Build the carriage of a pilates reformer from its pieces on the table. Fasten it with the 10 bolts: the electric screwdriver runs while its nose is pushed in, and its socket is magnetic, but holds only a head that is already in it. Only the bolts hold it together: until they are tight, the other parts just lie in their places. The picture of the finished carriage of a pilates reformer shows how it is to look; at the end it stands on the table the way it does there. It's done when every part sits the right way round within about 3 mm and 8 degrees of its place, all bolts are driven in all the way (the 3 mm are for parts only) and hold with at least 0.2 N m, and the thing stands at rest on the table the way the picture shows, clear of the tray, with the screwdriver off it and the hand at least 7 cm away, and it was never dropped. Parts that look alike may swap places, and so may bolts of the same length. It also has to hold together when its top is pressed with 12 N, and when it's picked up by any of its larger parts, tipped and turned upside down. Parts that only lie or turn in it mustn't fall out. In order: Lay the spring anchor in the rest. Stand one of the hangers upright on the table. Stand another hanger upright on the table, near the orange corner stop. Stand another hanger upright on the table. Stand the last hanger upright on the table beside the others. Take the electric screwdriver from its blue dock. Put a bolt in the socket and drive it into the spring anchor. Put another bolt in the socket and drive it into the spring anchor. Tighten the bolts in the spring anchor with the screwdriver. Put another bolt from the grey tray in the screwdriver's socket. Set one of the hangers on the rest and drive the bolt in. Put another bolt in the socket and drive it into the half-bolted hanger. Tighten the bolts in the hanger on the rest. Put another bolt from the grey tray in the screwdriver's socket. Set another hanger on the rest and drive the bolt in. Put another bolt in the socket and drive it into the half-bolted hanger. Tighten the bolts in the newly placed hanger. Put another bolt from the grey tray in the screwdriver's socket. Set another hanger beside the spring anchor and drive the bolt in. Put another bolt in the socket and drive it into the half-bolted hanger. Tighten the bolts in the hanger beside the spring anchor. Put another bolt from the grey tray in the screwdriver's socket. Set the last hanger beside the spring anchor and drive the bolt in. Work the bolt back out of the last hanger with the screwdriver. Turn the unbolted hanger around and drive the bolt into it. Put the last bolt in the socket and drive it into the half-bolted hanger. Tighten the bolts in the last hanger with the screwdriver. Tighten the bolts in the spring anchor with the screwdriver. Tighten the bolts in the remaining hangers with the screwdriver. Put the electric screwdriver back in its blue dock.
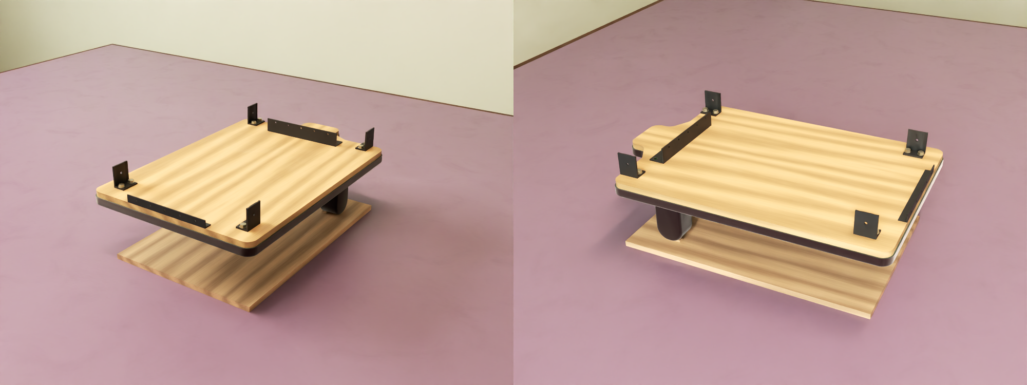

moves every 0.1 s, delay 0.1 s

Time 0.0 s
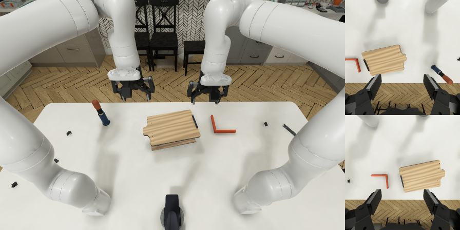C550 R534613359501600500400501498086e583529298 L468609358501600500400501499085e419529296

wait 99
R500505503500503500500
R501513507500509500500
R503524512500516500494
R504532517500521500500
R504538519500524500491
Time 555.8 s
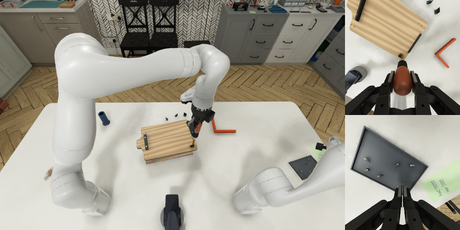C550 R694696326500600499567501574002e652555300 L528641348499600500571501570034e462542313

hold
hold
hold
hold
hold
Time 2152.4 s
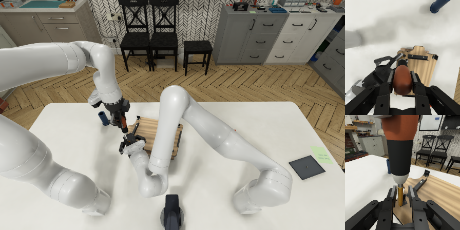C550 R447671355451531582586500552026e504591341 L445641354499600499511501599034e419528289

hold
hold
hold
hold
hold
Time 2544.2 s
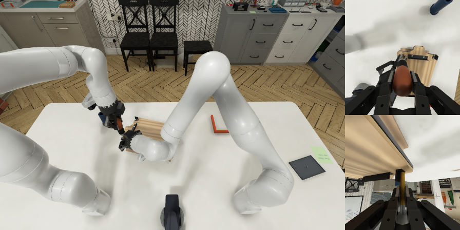C550 R441672353438558552436500423010e529563342 L440642353501600500519499598034e417528285

L501499500501526499500
L501499500501525499500
L501499500500525499500
L501499500500525499500
L500500500501525499500
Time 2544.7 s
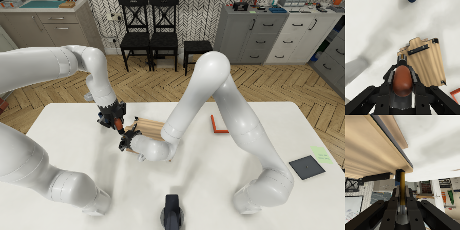C550 R441672353437558552436500423010e529563342 L440642353501600500562500579034e417528286

L500500500501526498500
L500499500500526498500
L501499500500525499500
L501499500501525499500
L501499500500525498500
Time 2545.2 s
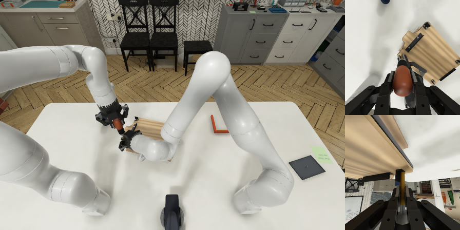C550 R441672353438558552436500423010e529563342 L440642353501600499589499545034e417528286

L500499501500525498500
L501499500500526498500
L501499500501526499500
L501499500500525499500
L501499500500525498500
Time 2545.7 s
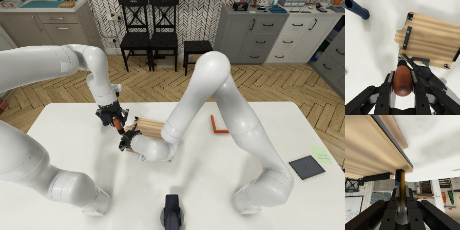C550 R441672353437558552436500423010e529563342 L440642354501600499600499499034e418528287

L500499500500525498500
L500500500500525498500
L500500500500525498500
L501500500500526499500
L501500500500526499500
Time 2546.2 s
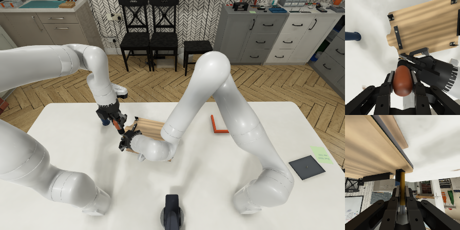C550 R441672353438558552436500423010e529563342 L440642354500600499586499450034e418528288

L501500500500525499500
L500500500500525498500
L501500500500526498500
L501500500500525498500
L501500500500525499500
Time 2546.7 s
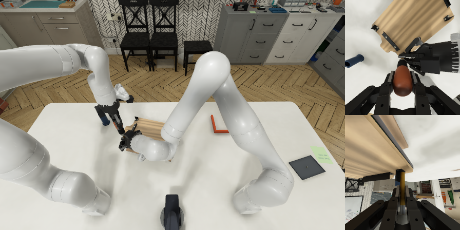C550 R441672353437558552436500423010e529563342 L440642354500600499557499418034e418528288

L501500500500526498500
L501500500500526498500
L501500500500525499500
L501500499500525499500
L501500499500525498500
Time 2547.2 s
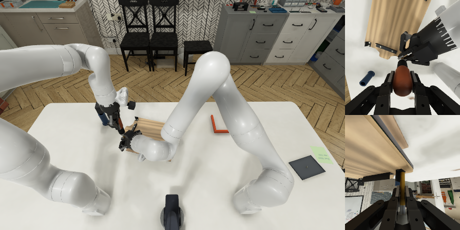C550 R441672353437558552436500423010e529563342 L441642355499600499508499400034e418528288

L500500500500525498500
L501500500500526499500
L501500500500526499500
L501500500500525499500
L500500500500525499500
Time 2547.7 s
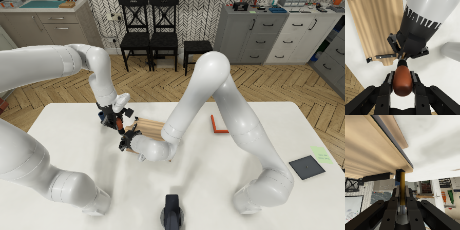C550 R441672353437558552436500423010e529563342 L441642354498600499461499408034e418528288

L500500500500525499500
L500500500500525499500
L500500500500526499500
L501500500500526499500
L501500500500525499500
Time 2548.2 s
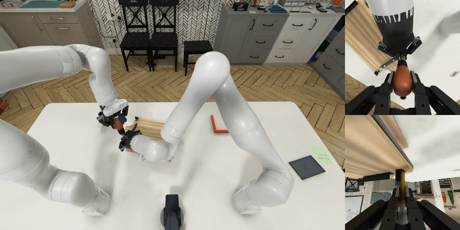C550 R441672353438558552436501423010e529563342 L442642354499600500423499436034e418528287

L501500500500525499500
L500500500500525499500
L500500500500526499500
L500500500500526499500
L500500500500525499500
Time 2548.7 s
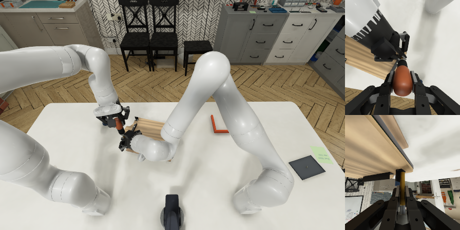C550 R441672353437558552436501423010e529563342 L442642354499600500402499478034e418528287

L501500500500519499500
L501500500500509499500
hold
hold
L500500500500500499500
hold
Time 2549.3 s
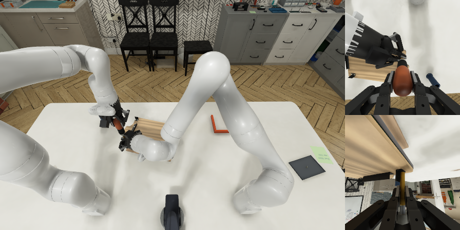C550 R441672353438558552436501423010e529563342 L442642354499600500400499505034e417528287

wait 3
R501500500500500500514 L500499500
R501500500500500500512
hold
R499499499
L501499500
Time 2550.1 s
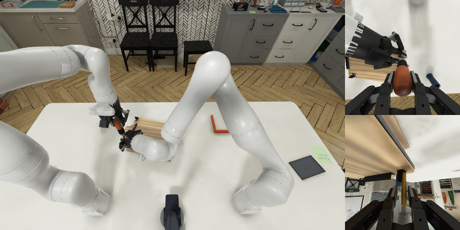C550 R442672353438558552436501423024e529563342 L442642354499600500400499505034e417528286

hold
hold
hold
hold
hold
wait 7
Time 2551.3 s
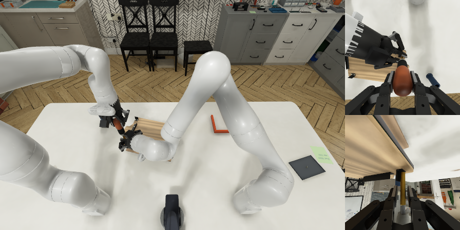C550 R441672353438558552436501423022e529563342 L442642354499600500400499505034e417528286

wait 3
L500499500500495499500
L500499500500484499500
L500499500500477499500
L501499500500475500500
L501499500500474500500
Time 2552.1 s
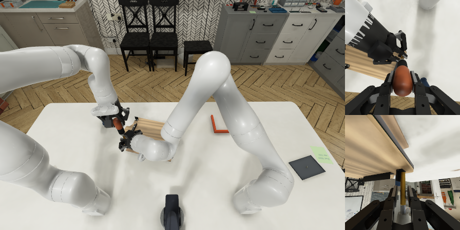C550 R441672353438558552436501423022e529563342 L442642354499600500402499481034e417528286

L500499500500474499500
L499499500500475499500
L500499500500475499500
L501500500500475499500
L501500500500475499500
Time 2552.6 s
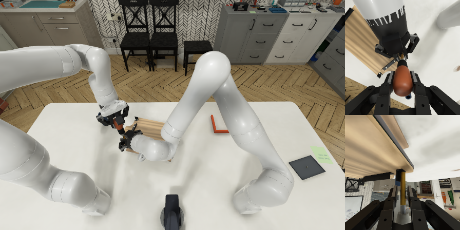C550 R441672353438558552436501423022e529563342 L442642354499600500422499438034e418528287

L501500500500475499500
L501500499500475499500
L500500499500475498500
L500500499500474498500
L501499500500474498500
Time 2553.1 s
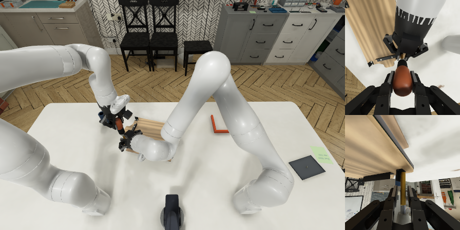C550 R441672353438558552436501423022e529563342 L441642354499600499459499409034e418528288

L501499500500475499500
L501499500500475499500
L501499500500475498500
L501499500500474498500
L501499500500474498500
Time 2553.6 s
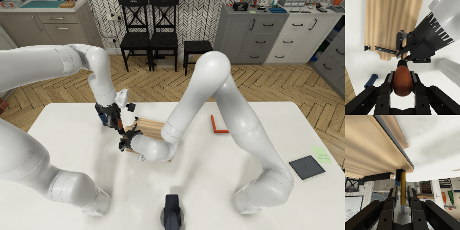C550 R441672353438558552436501423022e529563342 L441642354499600499506499400034e418528288

L501499500500475498500
L501499500500475498500
L501499500500475498500
L501499500500475498500
L501499500500475498500
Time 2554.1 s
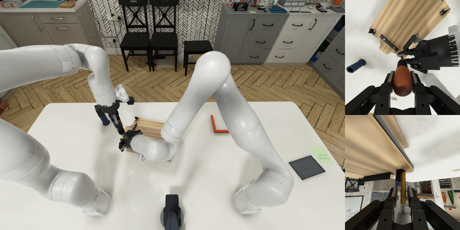C550 R441672353438558552436501423022e529563342 L440642354500600499551499414034e418528288

L501499500500475498500
L501499500500475499500
L501499500500474499500
L501499500500474498500
L501499500500475498500
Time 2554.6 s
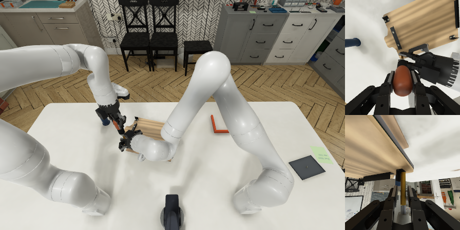C550 R441672353438558552436501423022e529563342 L440642354500600498585499447034e418528288

L502499500500475499500
L502499501500475499500
L501499501500475498500
L500499501501475498500
L501499500501474498500
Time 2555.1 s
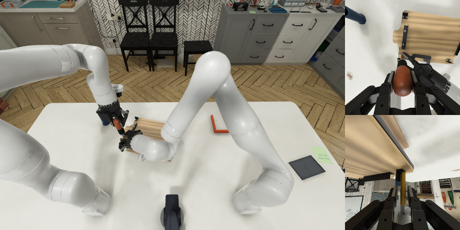C550 R441672353438558552436501423022e529563342 L440642354501600498600499492034e418528288

L501499501501474499500
L501499501501475499500
L501499501501475499500
L501500501501475499500
L501499501501475499500
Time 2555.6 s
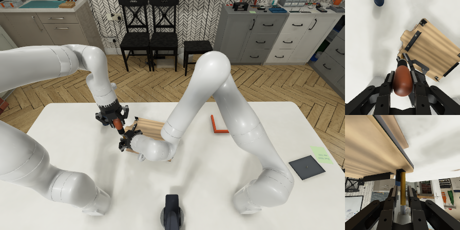C550 R441672353438558552436501423022e529563342 L440642353501600499592500539034e418528287

L500499501501475499500
L500499500501475499500
L500499500501474499500
L501499500501474499500
L501499501501475499500
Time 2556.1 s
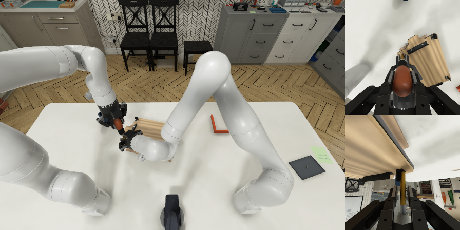C550 R441672353438558552436501423022e529563342 L440642353501600500564499577034e417528286

L501499501501475499500
L501499501501475499500
L501499501501475499500
L501499501501475499500
L501499501501474499500
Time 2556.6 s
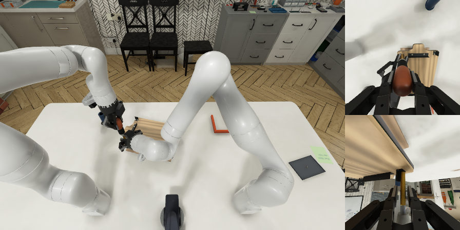C550 R441672353438558552436501423022e529563342 L441642353501600500521500598034e417528286

L501499500501474499500
L501499500501475499500
L501499500501475499500
L500499501500475499500
L500499501500475499500
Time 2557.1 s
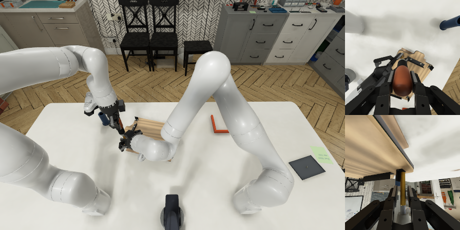C550 R441672353438558552436501423022e529563342 L441642353500600501474499597034e417528285

L500499500501474499500
L500499500501474499500
L500499500500475499500
L500499501500475499500
L501499500500475500500
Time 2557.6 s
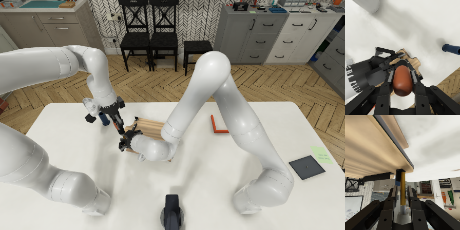C550 R441672353438558552436501423022e529563342 L441642353500600501432500574034e417528285

L501499500500480500500
hold
L500499500500498499500
hold
hold
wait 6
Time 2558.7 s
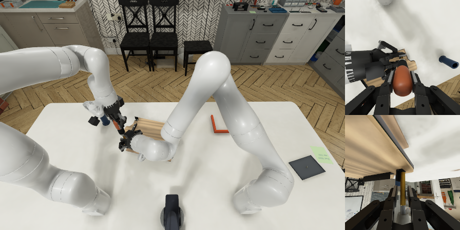C550 R441672353438558552436501423022e529563342 L442642353500600501418499557034e417528286

hold
hold
L500499500
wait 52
L500498500
hold
L500497500
hold
L500498500
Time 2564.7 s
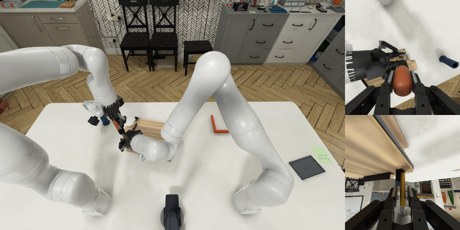C550 R441672353438558552436501423022e529563342 L442642353500600501418500557034e417528285

hold
hold
L500499500500500501500
hold
hold
hold
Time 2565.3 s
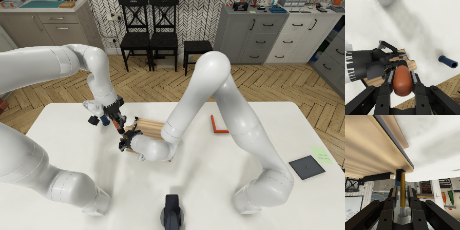C550 R441672353438558552436501423022e529563342 L442641353499600501418499557034e417528285

hold
hold
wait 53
R500500500500500500508
L500498500
L500496500
